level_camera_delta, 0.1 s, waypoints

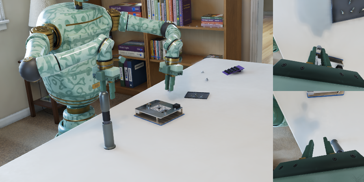R -160 553 1514, 0 100 1, 79 1 -61, 33. L 109 642 1795, -14 99 -8, 71 5 -71, 17. Base. Camera 1476, -3 34 94, 100 8 0

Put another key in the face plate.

R500500500499500500500 L484495453487501510496 B500499501
